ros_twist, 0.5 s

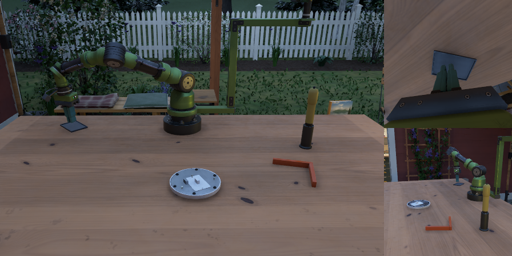R -2 -491 44, -7 6 -100, -39 -92 -3, 6. Camera 1311 31 539, -92 1 -38, 1 100 0

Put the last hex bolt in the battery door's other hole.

twist: {linear: {x: 0.081, y: 0.080, z: -0.002}, angular: {x: 0.23, y: 0.16, z: 0.75}}
gripper: {position: 0.006}
